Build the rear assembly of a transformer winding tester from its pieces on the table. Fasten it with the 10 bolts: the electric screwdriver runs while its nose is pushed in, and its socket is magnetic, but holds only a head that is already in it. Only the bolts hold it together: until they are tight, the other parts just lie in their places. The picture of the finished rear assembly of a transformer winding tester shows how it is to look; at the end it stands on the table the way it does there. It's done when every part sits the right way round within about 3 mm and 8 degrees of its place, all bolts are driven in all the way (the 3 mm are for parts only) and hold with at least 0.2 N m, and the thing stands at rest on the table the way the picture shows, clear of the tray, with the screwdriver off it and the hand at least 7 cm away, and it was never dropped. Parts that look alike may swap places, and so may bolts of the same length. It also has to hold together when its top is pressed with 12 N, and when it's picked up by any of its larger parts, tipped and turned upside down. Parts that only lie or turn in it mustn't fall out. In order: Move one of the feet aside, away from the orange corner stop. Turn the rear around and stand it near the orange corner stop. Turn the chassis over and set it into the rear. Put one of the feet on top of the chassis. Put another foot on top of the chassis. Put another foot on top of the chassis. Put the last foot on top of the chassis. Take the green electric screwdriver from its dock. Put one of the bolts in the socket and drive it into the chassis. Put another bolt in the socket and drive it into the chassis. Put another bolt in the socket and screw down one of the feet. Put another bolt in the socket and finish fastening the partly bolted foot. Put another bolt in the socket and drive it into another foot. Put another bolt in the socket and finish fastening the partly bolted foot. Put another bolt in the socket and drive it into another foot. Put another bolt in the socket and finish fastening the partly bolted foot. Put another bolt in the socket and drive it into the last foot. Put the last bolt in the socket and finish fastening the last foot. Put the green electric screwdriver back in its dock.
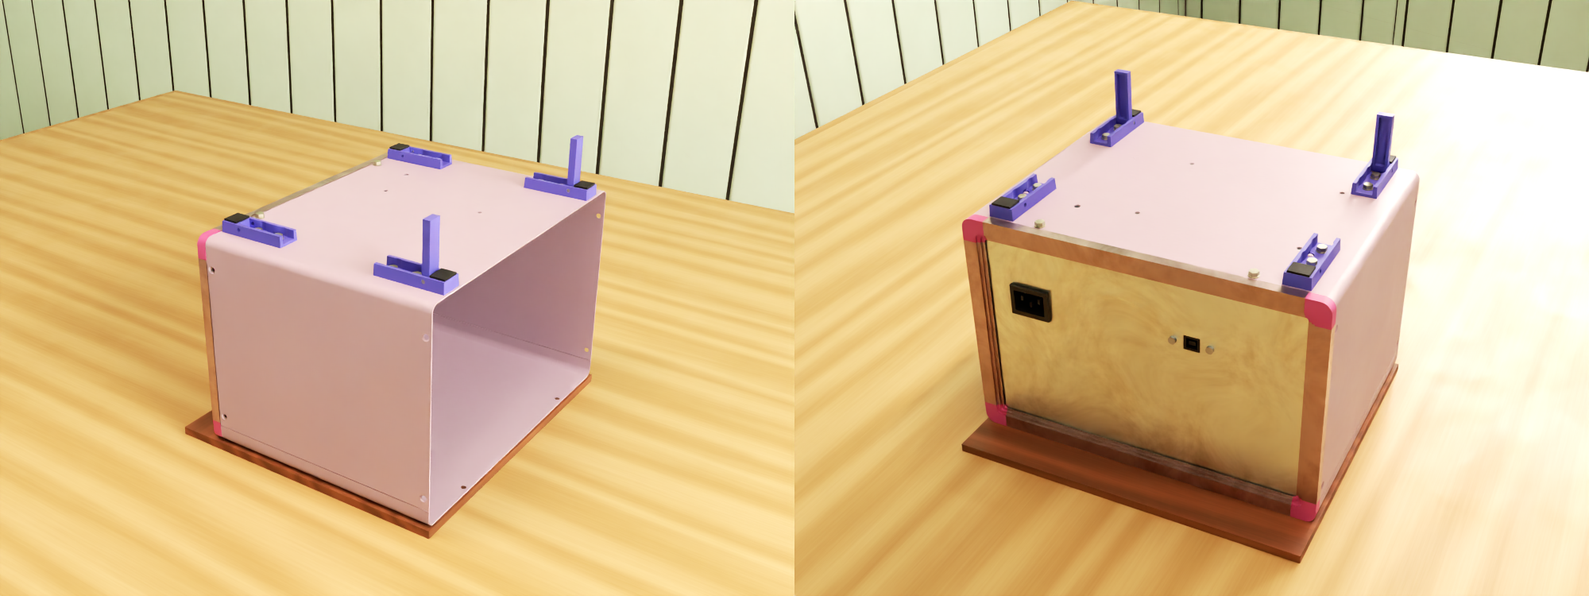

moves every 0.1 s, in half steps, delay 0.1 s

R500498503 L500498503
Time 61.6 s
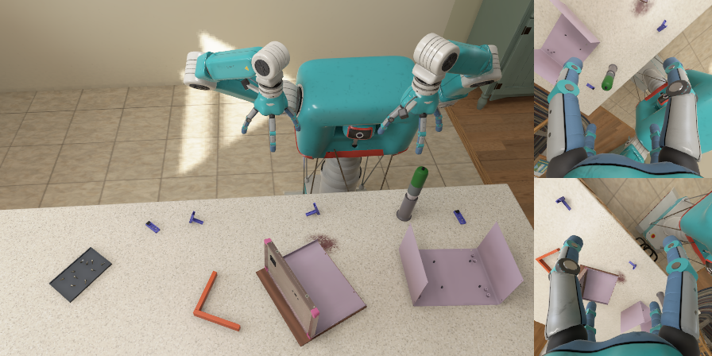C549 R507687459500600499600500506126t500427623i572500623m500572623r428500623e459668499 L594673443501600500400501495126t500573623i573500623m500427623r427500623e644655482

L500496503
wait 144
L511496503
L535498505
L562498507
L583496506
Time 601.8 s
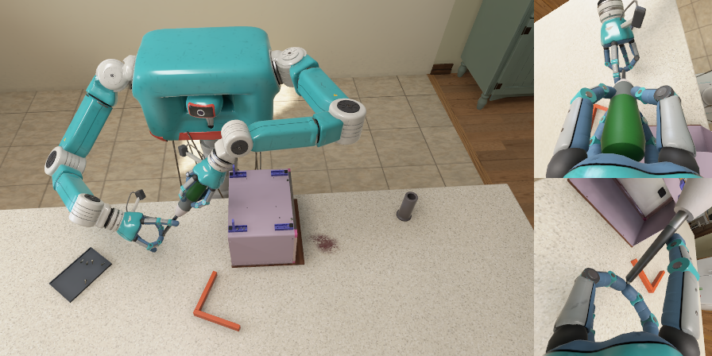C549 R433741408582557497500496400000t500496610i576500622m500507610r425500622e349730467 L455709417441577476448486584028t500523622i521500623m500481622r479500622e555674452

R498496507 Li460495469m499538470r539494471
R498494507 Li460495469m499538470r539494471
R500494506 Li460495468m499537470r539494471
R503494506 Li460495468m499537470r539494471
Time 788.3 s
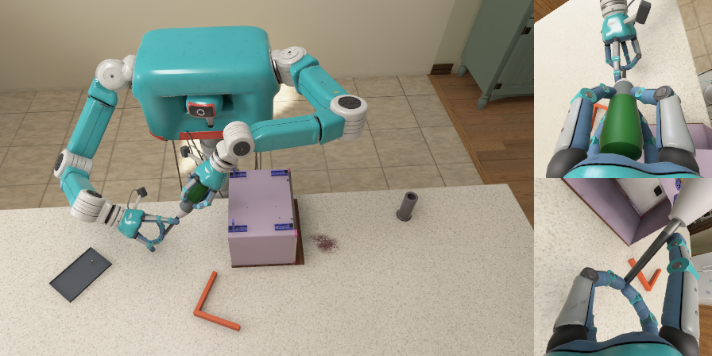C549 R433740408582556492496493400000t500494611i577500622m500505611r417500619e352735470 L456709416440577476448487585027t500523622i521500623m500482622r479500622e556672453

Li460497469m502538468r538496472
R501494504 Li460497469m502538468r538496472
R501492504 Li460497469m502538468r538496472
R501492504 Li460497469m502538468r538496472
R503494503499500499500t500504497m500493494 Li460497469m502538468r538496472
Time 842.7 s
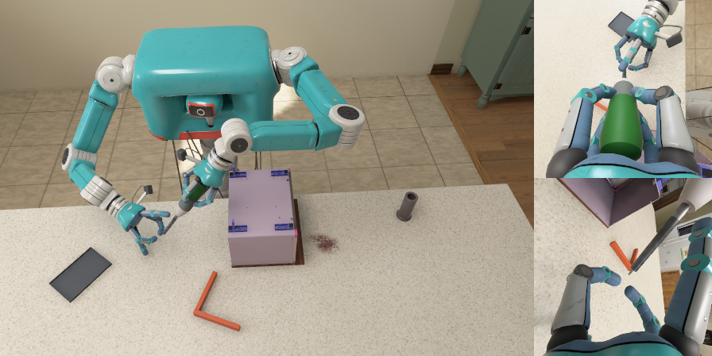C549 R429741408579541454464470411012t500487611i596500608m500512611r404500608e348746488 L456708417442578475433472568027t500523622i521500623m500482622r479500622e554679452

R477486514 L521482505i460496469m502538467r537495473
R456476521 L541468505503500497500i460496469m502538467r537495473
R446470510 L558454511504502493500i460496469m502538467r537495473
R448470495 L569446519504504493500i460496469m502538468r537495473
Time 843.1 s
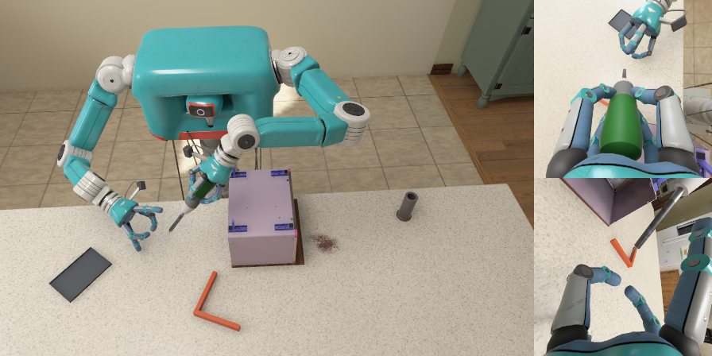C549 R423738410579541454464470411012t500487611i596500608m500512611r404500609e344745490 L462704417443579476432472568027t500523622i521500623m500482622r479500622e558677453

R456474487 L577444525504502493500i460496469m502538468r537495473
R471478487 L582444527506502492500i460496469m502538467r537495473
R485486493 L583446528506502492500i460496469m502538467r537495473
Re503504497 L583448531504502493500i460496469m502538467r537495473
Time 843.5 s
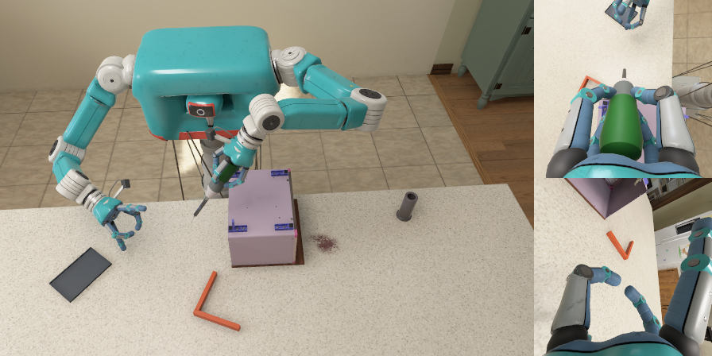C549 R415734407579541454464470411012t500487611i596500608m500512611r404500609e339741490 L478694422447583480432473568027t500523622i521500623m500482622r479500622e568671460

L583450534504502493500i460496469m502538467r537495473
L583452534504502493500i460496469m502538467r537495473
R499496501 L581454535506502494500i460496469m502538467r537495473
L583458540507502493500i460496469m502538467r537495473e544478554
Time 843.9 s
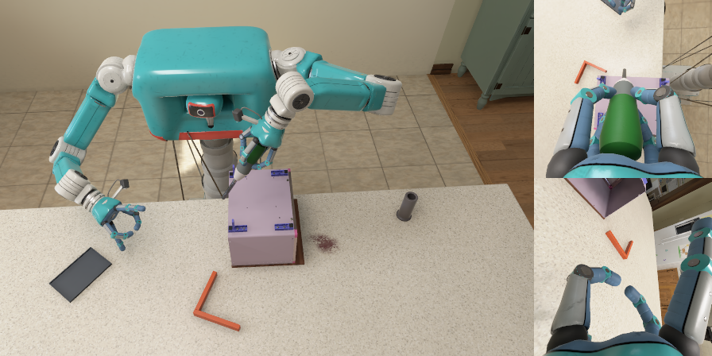C549 R415734407579541455464470411012t500487611i596500608m500512611r404500609e340741490 L496684429451586484431474568027t500523622i521500623m500482622r479500622e579666469

L581462541506502492500i460496469m502538467r537495473
L581464544506502492500i460496469m502538467r537495473
L586472548506502492500i460496469m502538467r537495473
L588480551506502492500i460496469m502538467r537495473
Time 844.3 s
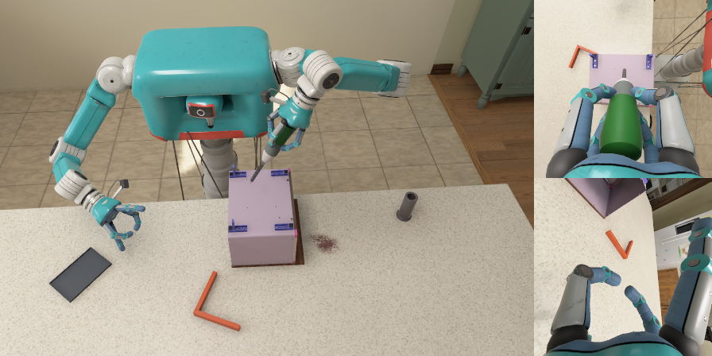C549 R414734407579541454464470411012t500487611i596500608m500512611r404500609e340741490 L514677438456589488431475568027t500523622i521500623m500482622r479500622e588663481

L583496548509502489500i460496469m502538467r537495473
L573510541510504487500i460496469m502538467r537495473
L543528528509504489500i460496469m502538467r537495473
L512540516506502492500i460496469m502538467r537495473e510502519
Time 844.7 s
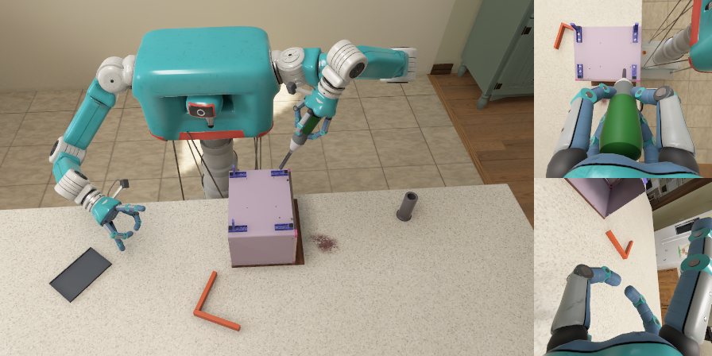C549 R415734407579541454464470411012t500487611i596500608m500512611r404500609e340741490 L531679448463593494431476568027t500523622i521500623m500482622r479500622e595662495

L493538507i460496469m502538467r537495473
L489528505i460496469m502538467r537495473
L494514503i460496469m502538467r537495473
L499500501i460496469m502538467r537495473
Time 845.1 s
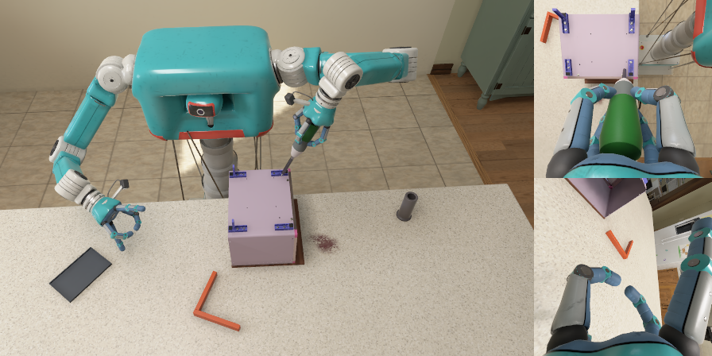C549 R415734407579541454464470411012t500487611i596500608m500512611r404500609e340741490 L530687449465594496430477568027t500523622i521500623m500482622r479500622e597663497

Li460496469m502538467r537495473
Li460496469m502538467r537495473
Li460496469m502538467r537495473
Li460496469m502538467r537495473
Li460496469m502538467r537495473
Li460496469m501538467r537495473
Li460496469m501538467r537495473
Li460496469m501538467r537495473
Li460496469m501538467r537495473
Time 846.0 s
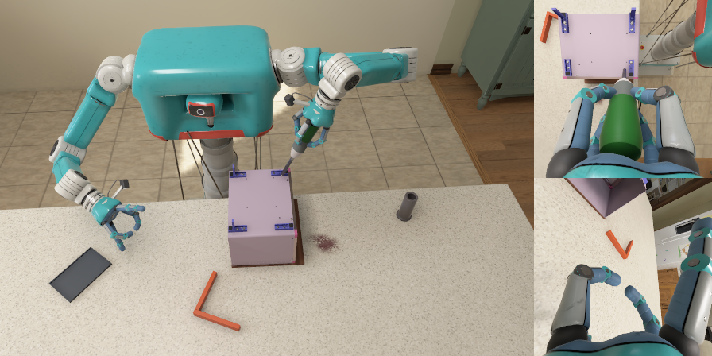C549 R415734407579541454464470411012t500487611i596500608m500512611r404500609e340741490 L530687449465594496430477568027t500523622i521500623m500482622r479500622e597663497

Li460496469m501538467r537495473
Li460496469m501538467r537495473
Li460496469m501538467r537495473
Li460496469m501538467r537495473
Li460496469m501538467r537495473
Li460496469m501538467r537495473
Li460496469m501538467r537495473
Li460496469m501538467r537495473
Li460496469m501538467r537495473
Li460496469m501538467r537495473
Li460496469m501538467r537495473
L500494503i460496469m501538467r537495473
L498494507i460496469m501538467r537495473
L498494513i460496469m501538467r537495473
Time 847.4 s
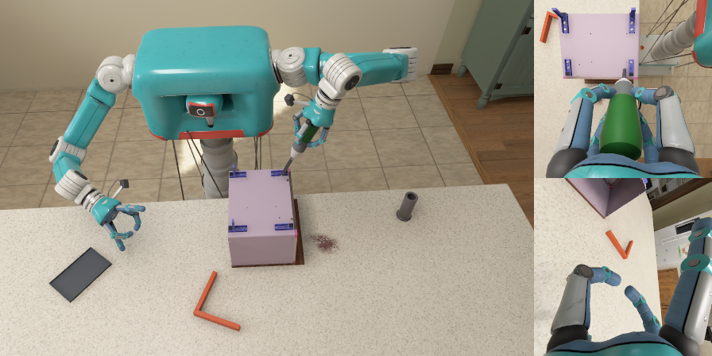C549 R415734407579541454464470411012t500487611i596500608m500512611r404500609e340741490 L530687449465594496430477568027t500523622i521500623m500482622r479500622e597663497

L498496516i460496469m501538467r537495473
L500496514i460496469m501538467r537495473
L498494513i460496469m501538467r537495473
L498494513i460496469m501538467r537495473
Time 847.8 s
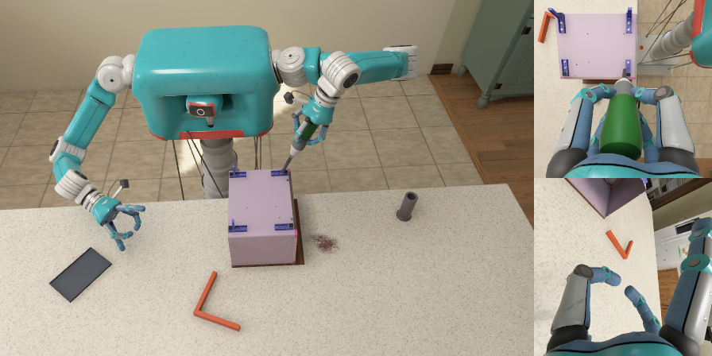C549 R415734407579541454464470411012t500487611i596500608m500512611r404500609e340741490 L529687452465594496430477568027t500523622i521500623m500482622r479500622e597663499

L496498513i460496469m501538467r537495473
L497500511i460496469m501538467r537495473
L497500508i460496469m501538467r537495473
L496502504i460496469m501538467r537495473
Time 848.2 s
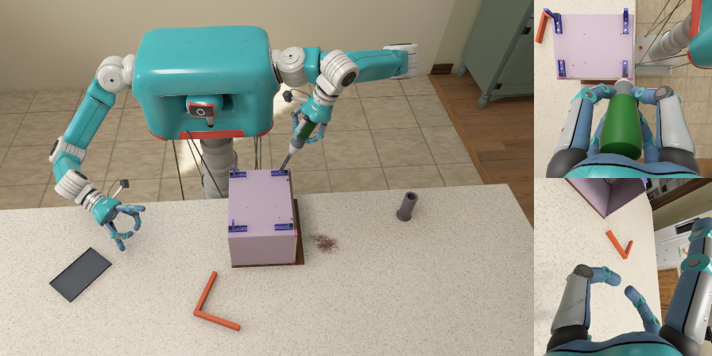C549 R415734407579541454464470411012t500487611i596500608m500512611r404500609e340741490 L529688454465594496430477568027t500523622i521500623m500482622r479500622e598662501

L496502501i460496469m501538467r537495473
Li460496469m501538467r537495473
L499498501i460496469m501538467r537495473
L499498501i460496469m501538467r537495473
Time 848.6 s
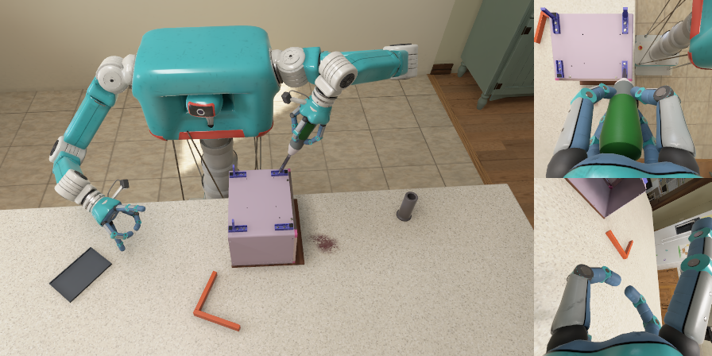C549 R415734407579541454464470411012t500487611i596500608m500512611r404500609e340741490 L528689454465594496430477568027t500523622i521500623m500482622r479500622e598663501

L499498501i460496469m501538467r537495473
L500496503i460496469m501538467r537495473
Li460496469m501538468r537495473
Li460496469m501538467r537495473
Li460496469m501538467r537495473
Li460496469m501538467r537495473
Li460496468m501538467r537495472
Li460496468m501538467r537495472
Li460496469m501538467r537495472
L499490501i460496469m501538467r537495472
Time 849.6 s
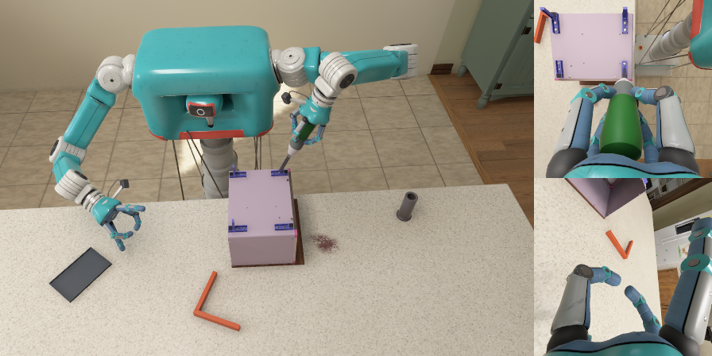C549 R415734407579541454464470411012t500487611i596500608m500512611r404500609e340741490 L528690454465594496430477568027t500523622i521500623m500482622r479500622e598663501

L499482501i460496469m501538467r537495472
L500474497i460496469m501538467r537495473
L503472492i460496469m501538467r537495473
L506478486501500499500i460496469m501538467r537495473
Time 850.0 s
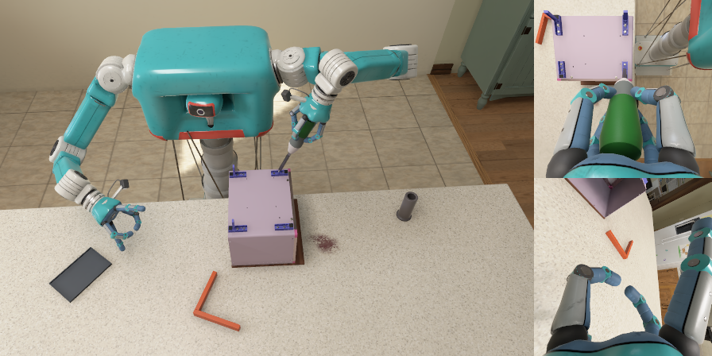C549 R415734407579541454464470411012t500487611i596500608m500512611r404500609e340741490 L528687453465594496430477568027t500523622i521500623m500482622r479500622e597662500

L507488482i460496469m501538467r537495473
L506492480i460496469m501538467r537495473
L504492485i460496469m501538467r537495473
L503492492i460496469m501538467r537495473
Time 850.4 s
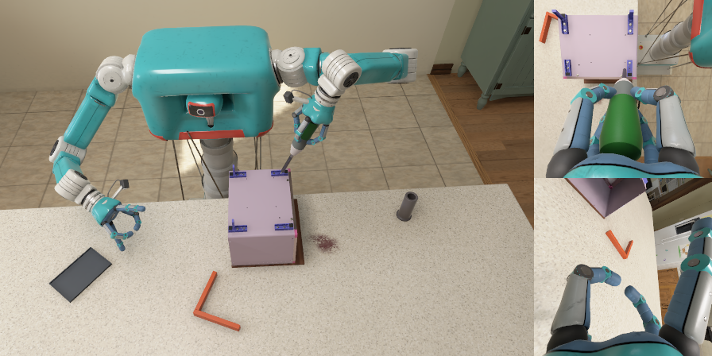C549 R415734407579541454464470411012t500487611i596500608m500512611r404500609e340741490 L529685449466594497430477568027t500523622i521500623m500482622r479500622e596663496

Li460496469m501538467r537495473
Li460496469m501538467r537495473
Li460496469m501538467r537495473
Li460496469m501538467r537495473
Li460496469m501538467r537495473
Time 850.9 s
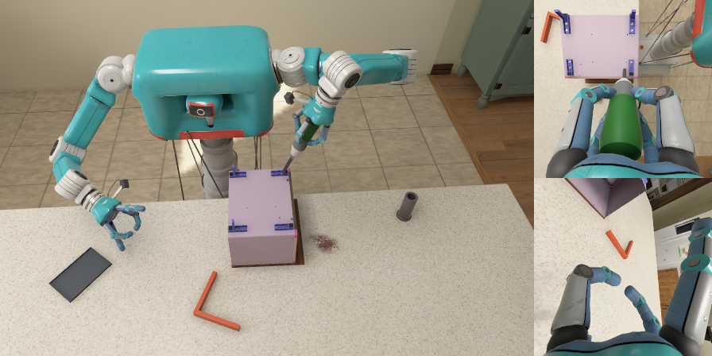C549 R415734407579541454464470411012t500487611i596500608m500512611r404500609e340741490 L530685448466594497430477568027t500523622i521500623m500482622r479500622e596663495

Li460496469m501538467r537495473
Li460496469m501538467r537495473
Li460496469m501538467r537495473
Li460496469m501538467r537495473
Li460496469m501538467r537495473
Li460496469m501538467r537495473
Li460496469m501538467r537495473
Li460496469m501538467r537495473
Li460496469m501538467r537495473
Li460496469m501538467r537495473
Li460496469m501538467r537495473
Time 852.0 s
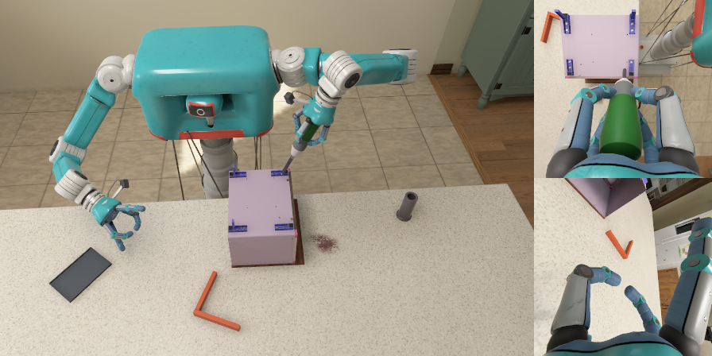C549 R415734407579541454464470411012t500487611i596500608m500512611r404500609e340741490 L530685448466594497430477568027t500523622i521500623m500482622r479500622e596663495

Li460496469m501538467r537495473
Li460496469m501538467r537495473
Li460496469m501538467r537495473
Li460496469m501538467r537495473
Li460496469m501538467r537495473
Li460496469m501538467r537495473
L500496503i460496469m501538467r537495473
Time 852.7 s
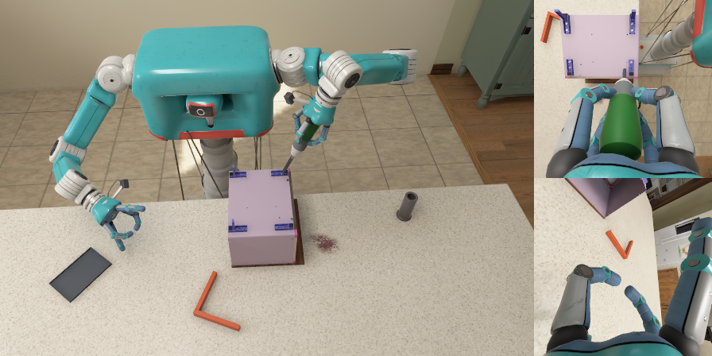C549 R415734407579541454464470411012t500487611i596500608m500512611r404500609e340741490 L530685448466594497430477568027t500523622i521500623m500482622r479500622e596663495

L498498507i460496469m501538467r537495473
L500498511i460496469m501538467r537495473
L498498513i460496469m501538467r537495473
L498500513i460496469m501538467r537495473
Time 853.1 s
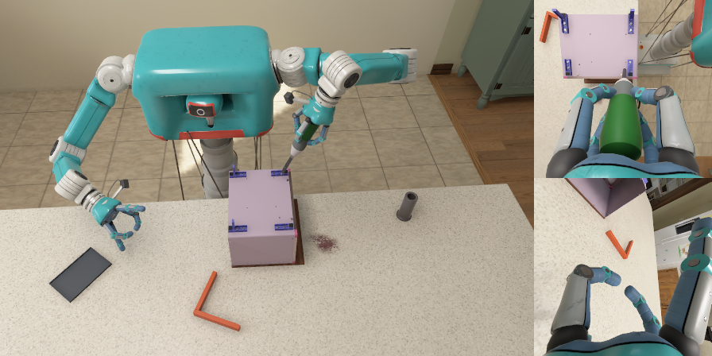C549 R415734407579541454464470411012t500487611i596500608m500512611r404500609e340741490 L530686450466594497430477568027t500523622i521500623m500482622r479500622e596663496

L498500513i460496469m501538467r537495473
L500500511i460496469m501538467r537495473
L500500511i460496469m501538467r537495473
L498500513i460496469m501538467r537495473
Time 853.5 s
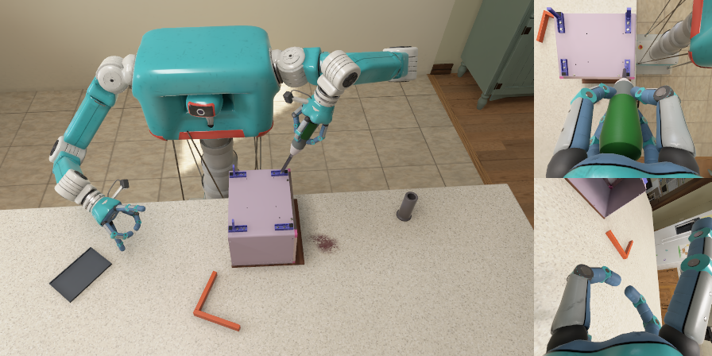C549 R415734407579541454464470411012t500487611i596500608m500512611r404500609e340741490 L529687452466594497430477568027t500523622i521500623m500482622r479500622e597663498

L497500511i460496469m501538467r537495473
L497500508i460496469m501538467r537495473
L497500506i460496469m501538467r537495473
L497500503i460496469m501538467r537495473
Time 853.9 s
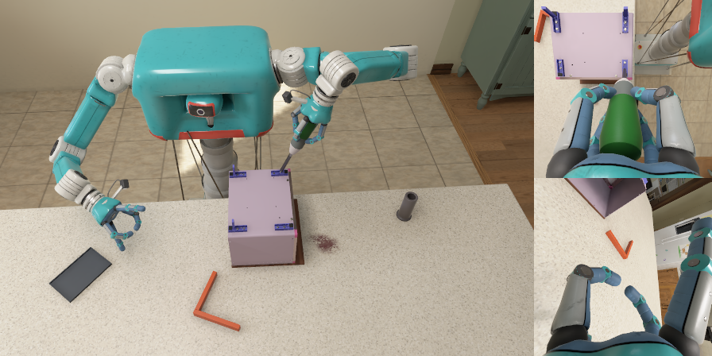C549 R415734407579541454464470411012t500487611i596500608m500512611r404500609e340741490 L529688454466594497430477568027t500523622i521500623m500482622r479500622e597663499

L499500501i460496469m501538467r537495473
L499500501i460496469m501538467r537495473
Li460496469m501538467r537495473
L500498503i460496469m501538467r537495473
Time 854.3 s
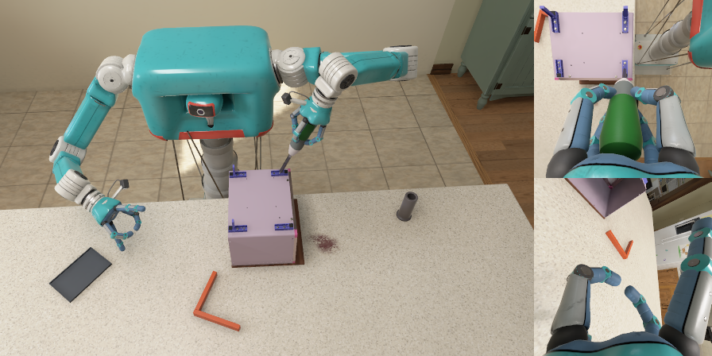C549 R415734407579541454464470411012t500487611i596500608m500512611r404500609e340741490 L528690454466594497430477568027t500523622i521500623m500482622r479500622e598663500

Li460496469m501538467r537495473
L501498501i460496469m501538468r537495473
L500494500i460496469m501538467r537495473
L499494501i460496469m501538467r537495473
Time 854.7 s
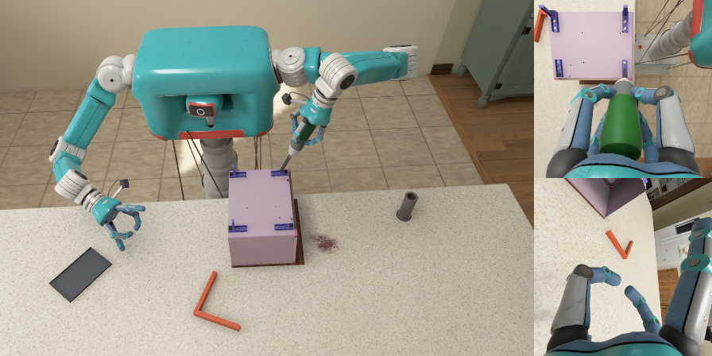C549 R415734407579541454464470411012t500487611i596500608m500512611r404500609e340741490 L528690454466594497430477568027t500522622i521500623m500482622r479500622e598663500

Li460496469m501538467r537495473
Li460496469m501538467r537495473
Li460496469m501538467r537495473
Li460496469m501538467r537495473
Li460496469m501538467r537495473
Li460496469m501538467r537495473
Li460496469m501538467r537495473
L500492503i460496469m501538467r537495473
L500494503t500477488i460496469m501538467r537495473
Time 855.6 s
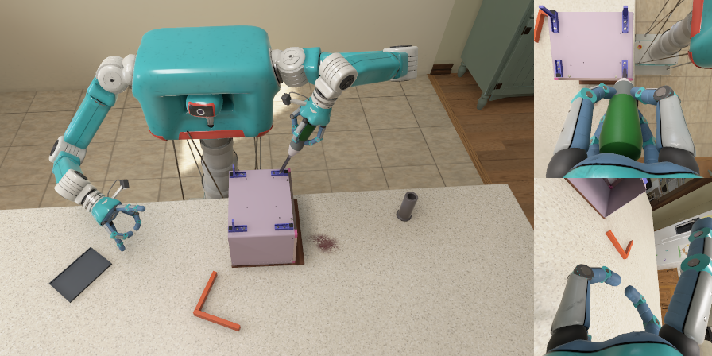C549 R415734407579541454464470411012t500487611i596500608m500512611r404500609e340741490 L528690454466594497430477568027t500523622i521500623m500482622r479500622e598663500

Li460496469m501538467r537495473
L503498503i460496469m501538467r537495473
L503498503i460496469m501538467r537495473
L503498503i460496469m501538467r537495473
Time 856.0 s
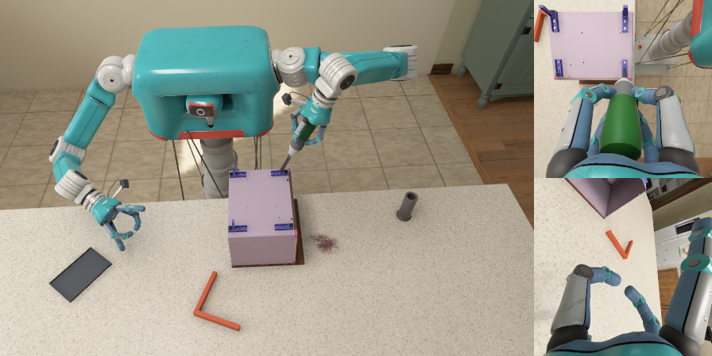C549 R415734407579541454464470411012t500487611i596500608m500512611r404500609e340741490 L529690454466594497430477568027t500523622i521500623m500482622r479500622e598663500

L503496503i460496469m501538467r537495473
L506494503i460496469m501538467r537495473
L504496501i460495469m501538467r537495472
Li460495469m501538467r537495472
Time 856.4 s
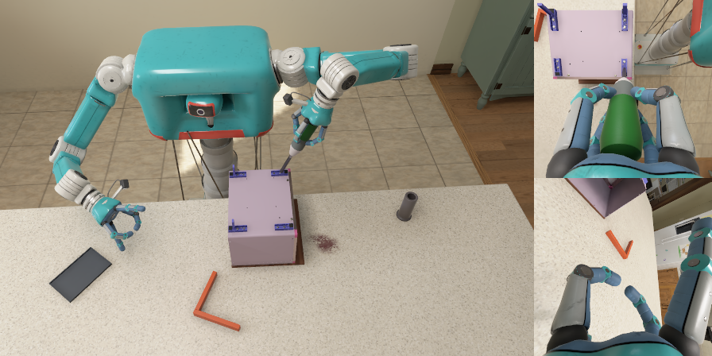C549 R414734407579541454464470411012t500487611i596500608m500512611r404500609e340741490 L529690454466594497430477568027t500523622i521500623m500482622r479500622e598663501

L500496503500500497500i460495469m501538467r537495472
L482492504499500484500i460495469m501538467r537495472
L459486506500500472500i461495470m501538467r537495472
L445486503501502466500i461495470m501538467r538495472
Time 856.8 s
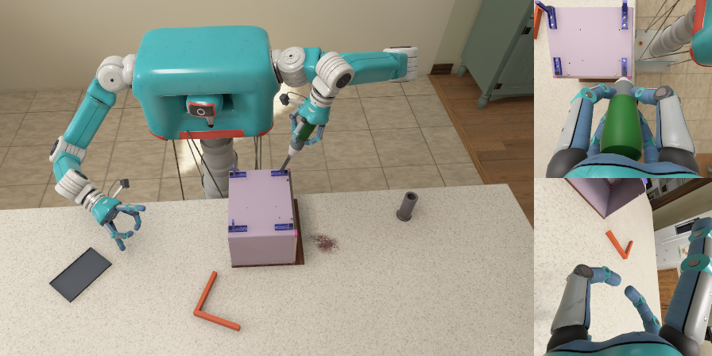C549 R415734407579541454464470411012t500487611i596500608m500512611r404500609e340741490 L527690454472596496429482568027t500522622i521500623m500482622r479500622e597663498

L445490501501500466500i460495470m501538468r538495472
L450490501501500469500i460496469m501538468r537495472
L458494502502500473500i460496468m501538468r537495472e440470438
L473496501500500483500i460496469m501538468r537495472e464472471
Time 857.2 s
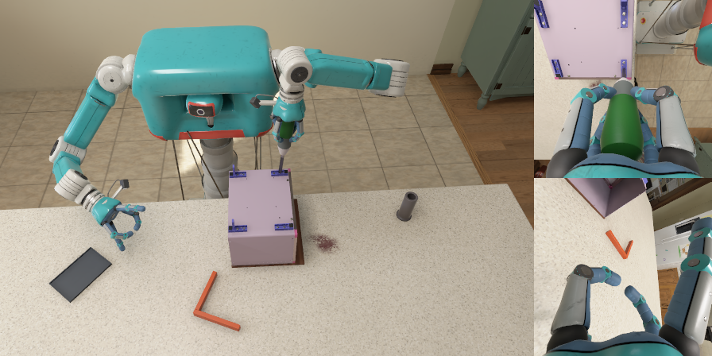C549 R414734407579541454464470411012t500487611i596500608m500512611r404500609e340741490 L517688454496600497427499568027t500523622i521500623m500482622r479500622e585660478

L489498500i460495469m501537469r537495472e487482496
Li460495469m501538468r537495472
L501498501i460495469m501538468r537495472
Li460495469m501538468r537495472
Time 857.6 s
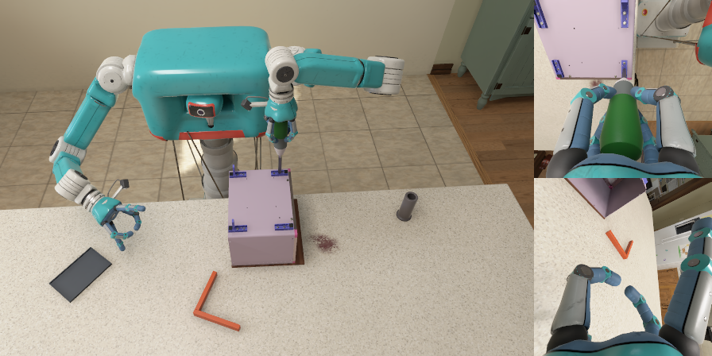C549 R414734407579541454464470411012t500487611i596500608m500512611r404500609e340741490 L514688454501600497427503568027t500523622i521500623m500482622r479500622e580655474

Li460495469m501538468r537495472
Li460495469m501538468r537495472
Li460495469m501538468r537495472
L500500500t500477487i460495469m501537468r537495472
L500506500i460495469m501537468r537495472
L500508503i460495469m501538468r537495472
L500506503i460495469m501537470r537495472
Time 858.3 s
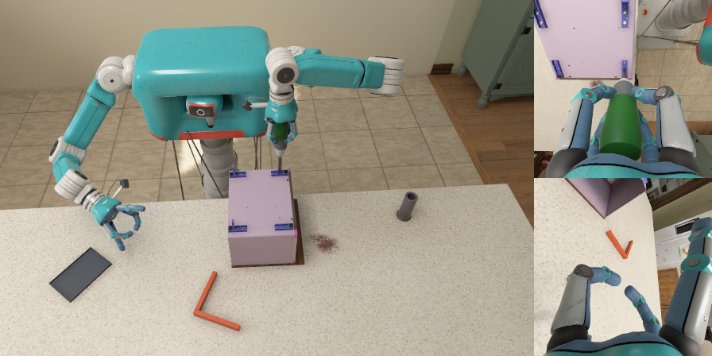C549 R414734407579541454464470411012t500487611i596500608m500512611r404500609e340741490 L514689454501600497427503568027t500523622i521500623m500482622r479500622e580656474

Li461495469m501536471r537495472
Li461495470m501536471r537495473
L499504501i460495469m501537470r537495472
Li460496469m501537470r537495473
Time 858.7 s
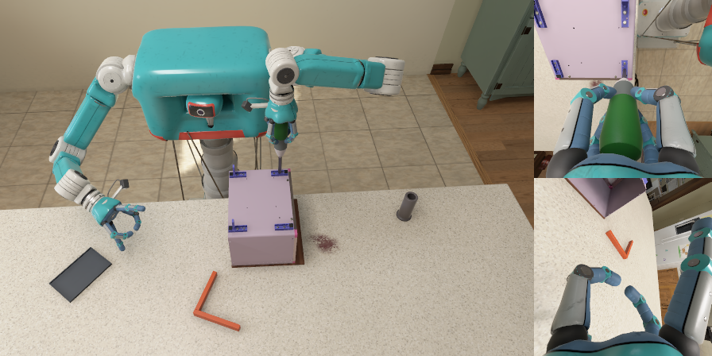C549 R414734407579541454464470411012t500487611i596500608m500512611r404500609e340741490 L515689454501600497427503568027t500523622i521500623m500482622r479500622e580656475

Li460496469m501537470r537495472
Li460495469m501536470r537495472
Li460495469m501537470r537495472
L501504501i461495469m501537470r537495472
